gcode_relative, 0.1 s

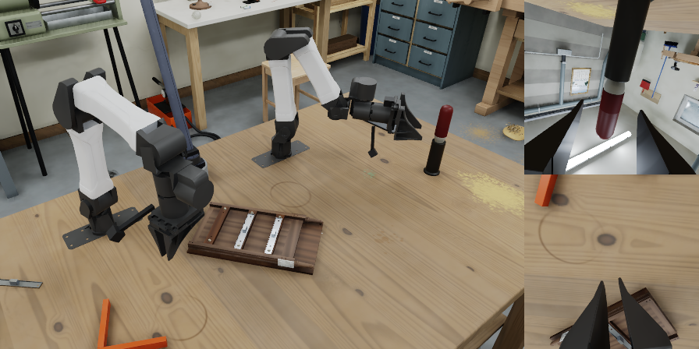R 365 -246 116, 0 3 -100, -96 -29 -1, 18. L 376 560 133, 78 63 -5, -63 78 0, 66. Camera 1027 -464 782, -67 47 -58, 59 81 -2

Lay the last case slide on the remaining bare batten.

T1 G91 G1 X-7.1 Y-19.9 Z1.4 A0.0 B-0.1 C-2.3 S17.7
T2 G91 G1 X3.5 Y2.9 Z0.3
